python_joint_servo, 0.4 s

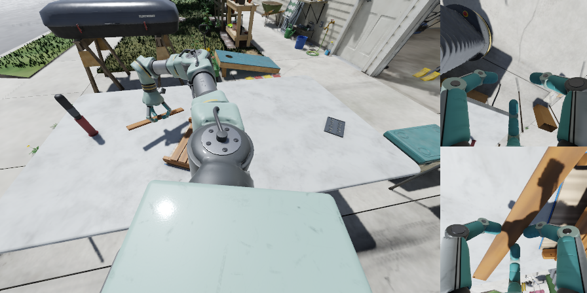R joints 94 79 -108 63 -103 97 -6, 395 -640 852, 0 16 -99, -75 65 11, 37, tips 0 -30 133, 20 15 131, -20 15 131. L joints 118 59 -105 108 -113 116 84, 441 329 1031, 0 0 -100, 26 97 0, 60, tips 0 38 139, 33 -19 140, -32 -19 139. Torso joints 319. Base. Head -85 50. Camera 31 -78 1349, 5 -63 -77, -100 -9 0
right.servo_j([1.642, 1.380, -1.881, 1.104, -1.801, 1.685, -0.108])
right.gripper.move(0.037)
right.move_thumb(0.000, -0.030, 0.133)
right.move_index(0.020, 0.015, 0.131)
right.move_middle(-0.020, 0.015, 0.131)
left.servo_j([2.064, 1.032, -1.829, 1.888, -1.964, 2.029, 1.468])
left.gripper.move(0.060)
left.move_thumb(0.000, 0.038, 0.139)
left.move_index(0.033, -0.019, 0.140)
left.move_middle(-0.032, -0.019, 0.139)
torso.move(0.319)
base.move(0.000, 0.000, 0.000)
head.move(-1.485, 0.881)

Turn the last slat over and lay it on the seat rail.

right.servo_j([1.671, 1.393, -1.810, 1.292, -1.686, 1.789, -0.335])
right.gripper.move(0.022)
right.move_thumb(0.000, -0.022, 0.130)
right.move_index(0.016, 0.009, 0.129)
right.move_middle(-0.016, 0.009, 0.129)
left.move_middle(-0.033, -0.019, 0.140)
